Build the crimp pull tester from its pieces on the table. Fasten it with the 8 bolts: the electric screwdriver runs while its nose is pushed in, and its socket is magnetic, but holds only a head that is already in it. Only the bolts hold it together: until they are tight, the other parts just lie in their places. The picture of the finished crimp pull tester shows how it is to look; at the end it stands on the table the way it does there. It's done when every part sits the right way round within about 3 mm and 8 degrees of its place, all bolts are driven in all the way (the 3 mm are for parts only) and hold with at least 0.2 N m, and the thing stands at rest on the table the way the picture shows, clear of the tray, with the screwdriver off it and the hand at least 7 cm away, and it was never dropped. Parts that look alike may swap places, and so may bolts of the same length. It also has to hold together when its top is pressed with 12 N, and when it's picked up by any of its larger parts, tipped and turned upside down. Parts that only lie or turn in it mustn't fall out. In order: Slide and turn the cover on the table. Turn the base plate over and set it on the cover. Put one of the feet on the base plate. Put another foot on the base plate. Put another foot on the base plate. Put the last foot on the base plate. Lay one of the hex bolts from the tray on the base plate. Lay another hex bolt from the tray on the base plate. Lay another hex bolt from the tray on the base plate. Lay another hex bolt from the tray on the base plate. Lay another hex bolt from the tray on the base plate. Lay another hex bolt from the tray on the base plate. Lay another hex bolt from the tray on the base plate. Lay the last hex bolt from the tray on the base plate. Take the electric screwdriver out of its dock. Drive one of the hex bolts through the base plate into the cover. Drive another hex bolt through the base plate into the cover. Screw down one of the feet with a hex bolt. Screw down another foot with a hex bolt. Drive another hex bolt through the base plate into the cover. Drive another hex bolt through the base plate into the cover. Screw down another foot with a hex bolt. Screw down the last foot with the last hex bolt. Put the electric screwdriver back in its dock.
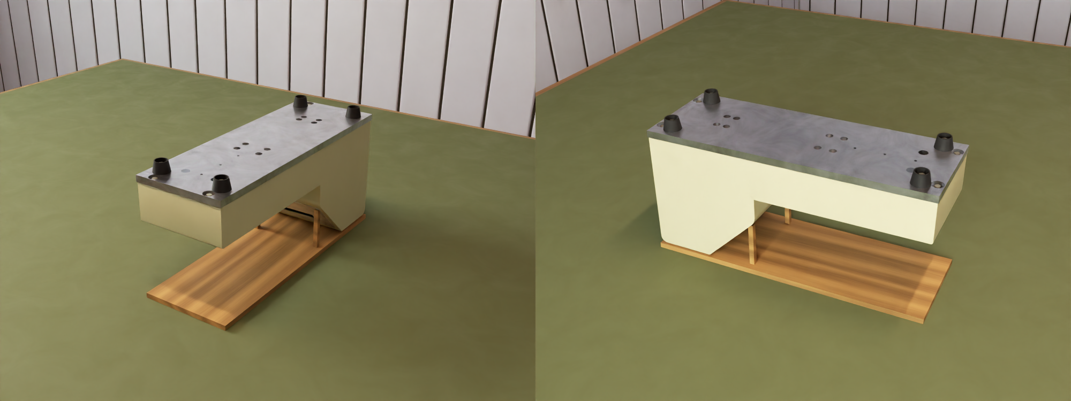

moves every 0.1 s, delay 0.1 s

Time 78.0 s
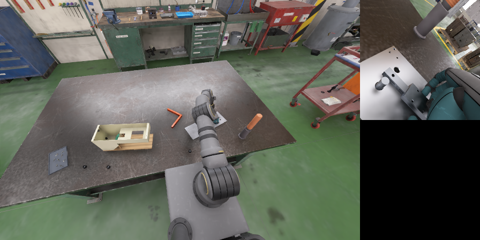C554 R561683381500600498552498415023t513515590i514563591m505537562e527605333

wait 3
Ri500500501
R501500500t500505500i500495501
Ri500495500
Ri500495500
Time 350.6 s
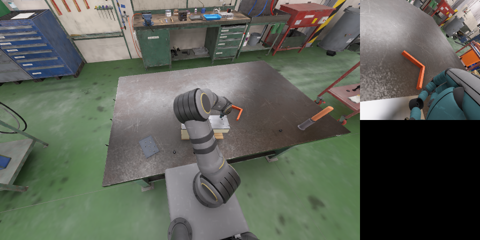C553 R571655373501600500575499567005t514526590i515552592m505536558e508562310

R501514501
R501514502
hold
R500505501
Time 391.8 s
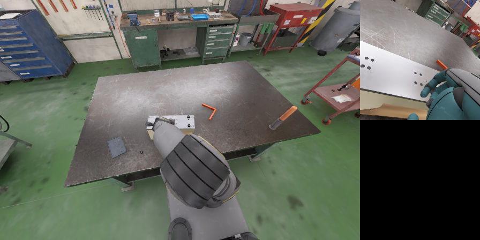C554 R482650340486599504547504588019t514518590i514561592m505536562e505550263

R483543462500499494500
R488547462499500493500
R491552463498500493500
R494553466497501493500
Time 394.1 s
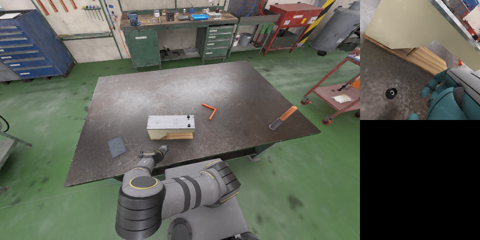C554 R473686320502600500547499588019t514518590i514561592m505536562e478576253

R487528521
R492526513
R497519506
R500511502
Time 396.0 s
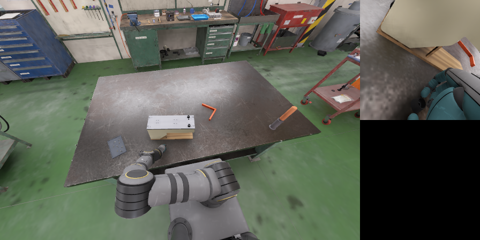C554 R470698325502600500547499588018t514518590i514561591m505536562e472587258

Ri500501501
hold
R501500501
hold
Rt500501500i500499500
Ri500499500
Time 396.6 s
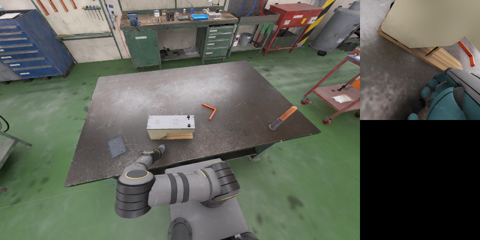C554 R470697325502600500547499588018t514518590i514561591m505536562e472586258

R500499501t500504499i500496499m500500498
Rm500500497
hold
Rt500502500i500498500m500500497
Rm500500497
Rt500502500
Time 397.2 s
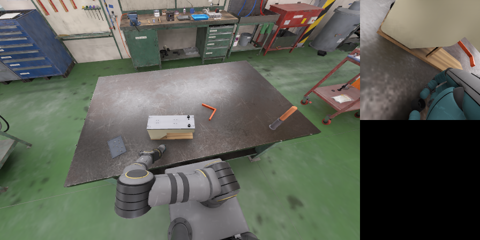C554 R470697325502600500547499588012t514522590i514557591m505536558e472586258

Rt500502500i500498500m500500498
Rt500502500i500498500m500501498
Rt500502500i500497500
Rt500502500
Rt500502500i500498500
Rt501502499i501498499
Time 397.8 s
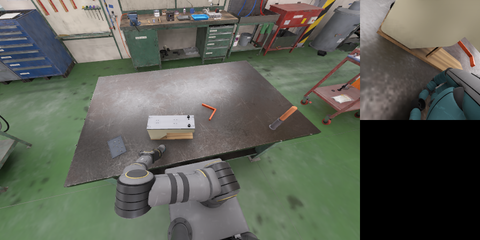C554 R470697325502600500547499588008t514525590i515554591m505537555e472586258

Rt501502499
Ri500498500
Rt500502500
Ri500498500
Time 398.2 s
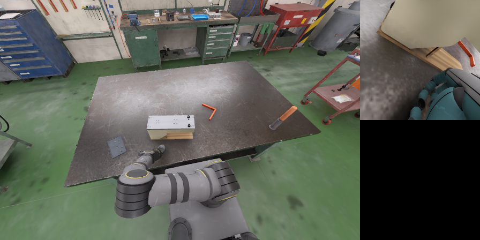C554 R470697325502600500547499588006t515526589i515553591m505537555e472586258

Rt500503500
Ri500497499
hold
hold
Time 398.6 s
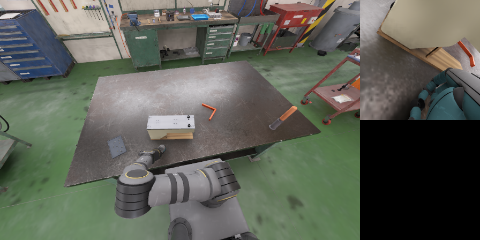C554 R469697325502600500547499588006t515527590i515553591m505537555e472586258

hold
R501498501
R501491501t500502499i500498499
R501484501m500500501
R501480500
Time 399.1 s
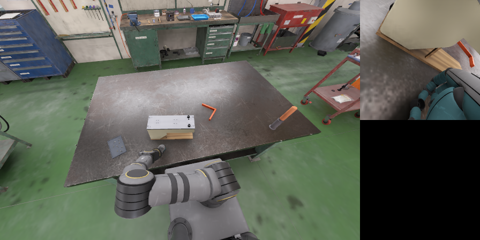C554 R470695325502600500547499588006t515526590i515553591m505537555e473584258

R501481500t500501500m500500502
R501487500i500499500
hold
Rm500499501
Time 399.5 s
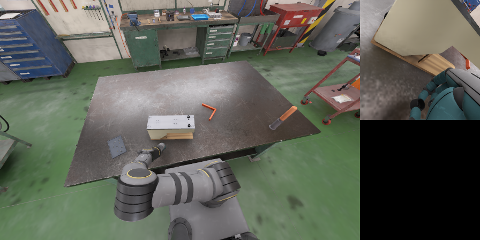C554 R470690325502600500547499588006t515526590i515553591m505537557e475581257

R500499501
hold
Rm500500501
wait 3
R500491503
R499478506
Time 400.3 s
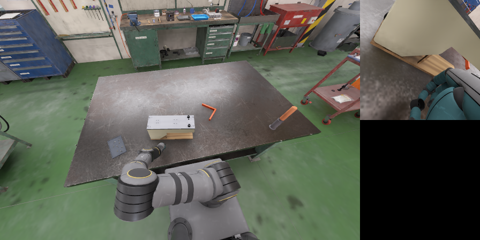C554 R470690325502600500547499588006t515526590i515553592m505537558e475580257

R497461511
R497448516
R496439519i500498499
R495436521
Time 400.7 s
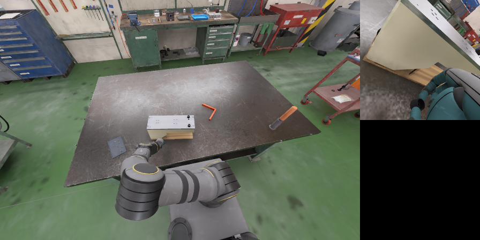C554 R468678328502600500547499588006t515526590i515553592m505537558e479573258

R493436525
R491438531
R489448540
R487460550
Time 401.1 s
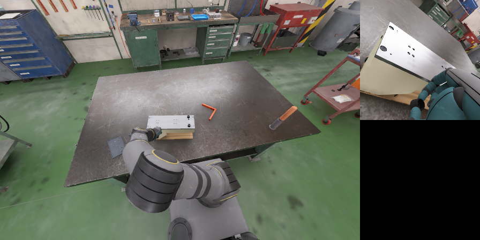C554 R466657336502600500547499588005t515526590i515552591m505537558e488562261

R485476558
R484489563
R484499564
R484506562
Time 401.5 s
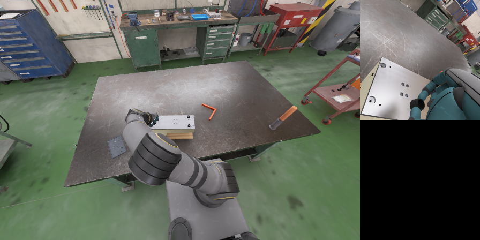C554 R460649357503600500547499588005t515526590i515552591m505537558e485565275

R487512550
R492517534
R496516518
hold
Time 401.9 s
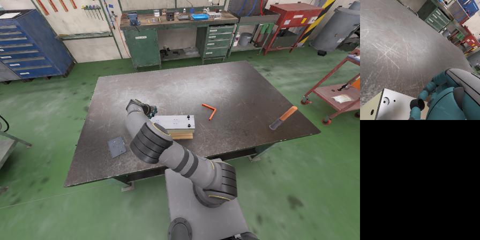C554 R456654370503600500547499588005t515526590i515552591m505537558e481573285

R500504502501500501500
hold
hold
hold
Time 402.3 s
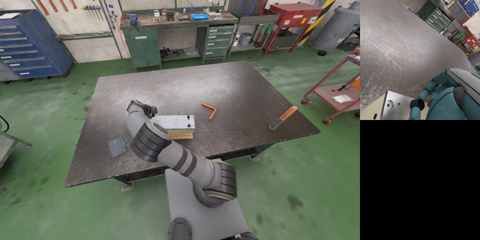C554 R456655371502600500547499588005t515526590i515552591m505537558e480574286

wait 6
R501502501
R501507502
R501512502
R501515503
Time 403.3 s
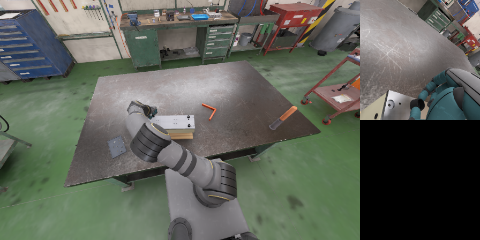C554 R456656371502600501547499588005t515526590i515552591m505537558e480574286

R501512502
R501508501
R501503501
hold
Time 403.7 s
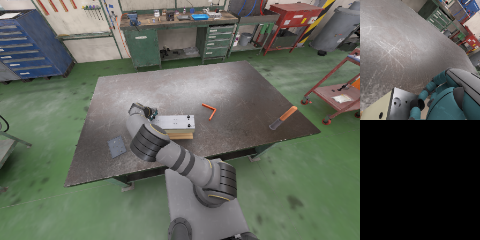C554 R456660371502600501547499588005t515526590i515552591m505537558e479577287

hold
Ri500499500
hold
hold
R501501501
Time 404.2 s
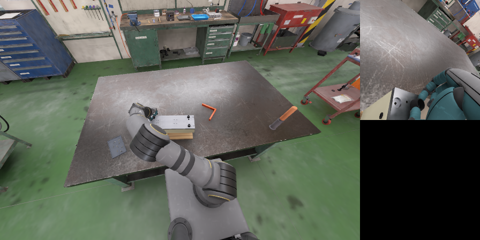C554 R456660371502600501547499588006t515526590i515552592m505537558e479577287

R501502501
R501503501
R501503501
R501499500
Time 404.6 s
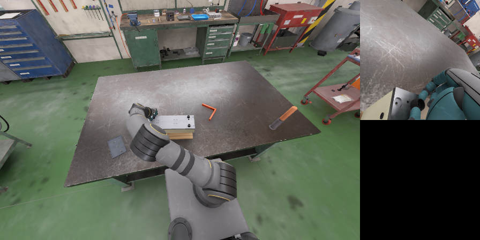C554 R456661372502600501547499588006t515526590i515552592m505537558e479577287

hold
hold
R501499501
hold
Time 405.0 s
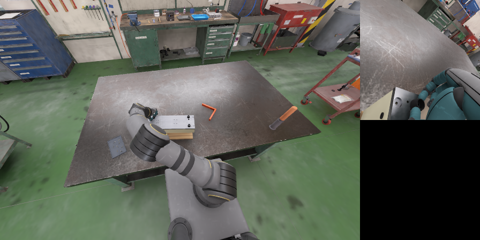C554 R456660372502600501547499588006t515526590i515552592m505537559e479577287

hold
hold
R501501500
R501502500
R501503500
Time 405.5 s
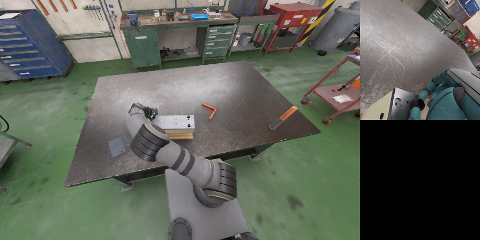C554 R456660372502600501547499588006t515526590i515552592m505537559e479577287

R501499500
hold
hold
R501499501
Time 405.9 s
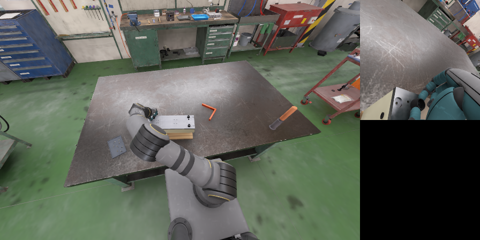C554 R456661372502600501547499588006t515526590i515552592m505537559e479577287

Rt500502499
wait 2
Rt500501500i500499500
Rt500499500i500501500
Rt500498500
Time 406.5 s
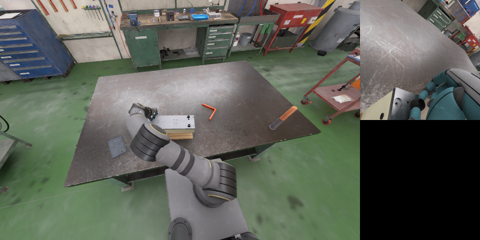C554 R456661372502600501547499588006t514526590i515552592m505537559e479577287

Rt500497500i500503500
Rt500497500i500503500
Rt500497500i500504500m500500502
Rm500500503
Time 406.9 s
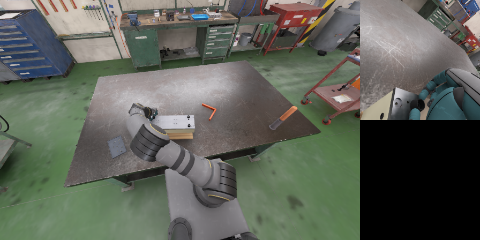C554 R456661372502600501547499588009t514524590i515555592m505537559e479577287

Rt500498500
Rt499495500i499504500m500500502
hold
hold
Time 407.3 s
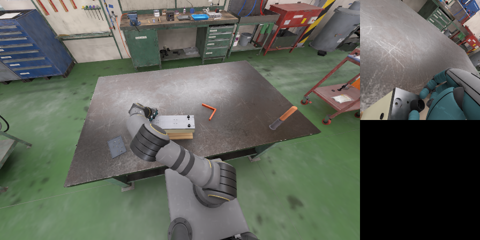C554 R456661372502600501547499588015t514520590i514559592m505536562e479577287

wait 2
R501499500
R502495500
R502491500
R501486500
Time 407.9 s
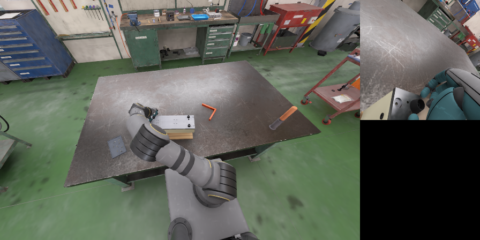C554 R456660372502600501547499588019t513518590i514561592m505536562e479576287

R500483500
R500484498
R499487496
R498490494
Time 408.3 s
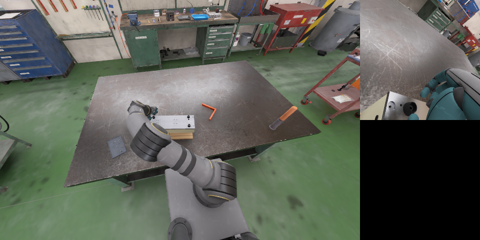C554 R456655371502600501547499588019t513518590i514561592m505536562e480574286

R498492494
R499494496
R500496498
hold
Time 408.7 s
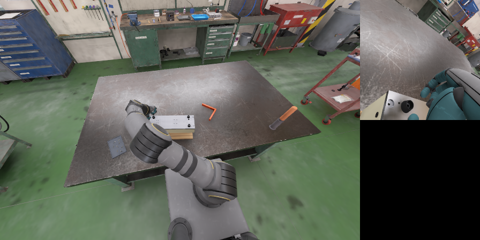C554 R455653370502600501547499588019t513518590i514561592m505536562e481573284

hold
hold
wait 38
R501499501e503505499
hold
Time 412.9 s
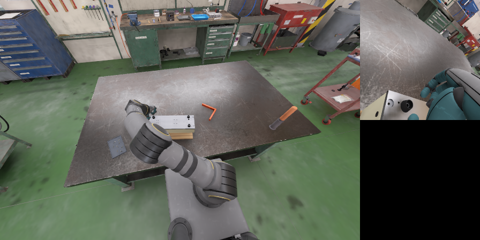C554 R455652369502600501547499588019t513518590i514561592m505536562e481573284

Re506511498
R501498500e507513497
Re508516497
Re509517497
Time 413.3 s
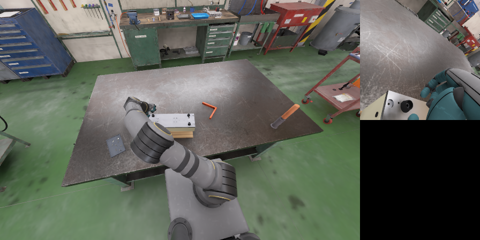C553 R457649372502600501547499588019t513518590i514561592m505536562e485573287

Re508518498
Re508518498
Re507519498
Re507519499
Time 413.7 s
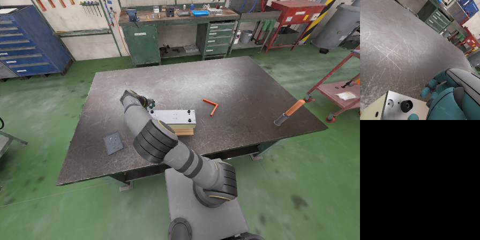C553 R455638370502600501547499588019t513518590i514561592m505536562e485567284

Re506518499
R501500501e506517499
hold
Re504512500
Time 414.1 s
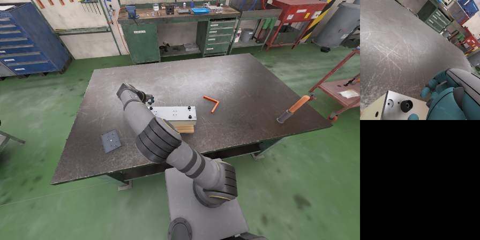C553 R454631375502600501546499589019t513518590i514561592m505536562e487565289

R501500500
R501501500
hold
hold
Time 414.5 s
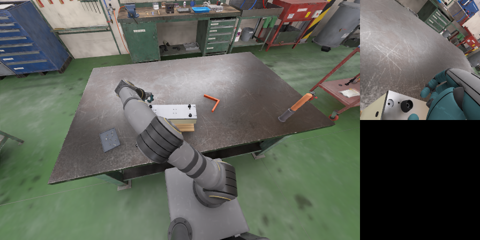C554 R456627370502600501548499588019t513518590i514561592m505536562e488565283

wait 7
R499497492500496500500
R497494480500491500500
R494492466500486500500
R492493456500482500500
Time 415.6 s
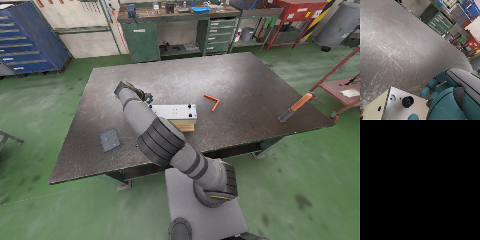C554 R455627367502600501543499590019t513518590i514561592m505536562e490563281

R490496451499479500500
R489498449499478500500
R489502448499477500500
R490508447500477500500
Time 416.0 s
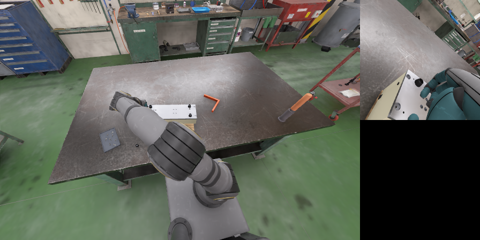C554 R451625349502600501518498598019t513518590i514561592m505536562e501554271

R490521450500478500500
R491534454499480500500i500501500
R493546462499484500500
R494553469499487500500
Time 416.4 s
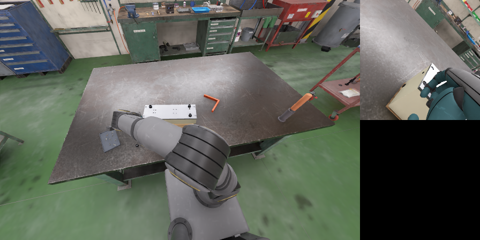C554 R448632336501600502497498600019t513518590i514561592m505536562e507551268

R496555475500489500500
R497555478499491500500
R498548482499492500500
R499538486499494500500
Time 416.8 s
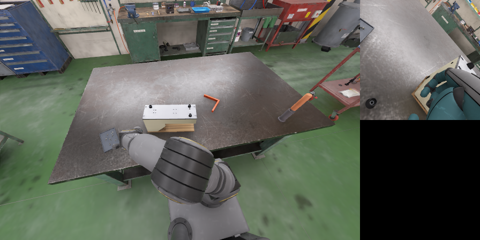C554 R446650327502600502484499599019t513518590i514562592m505536562e501554264

R500524492
hold
hold
hold
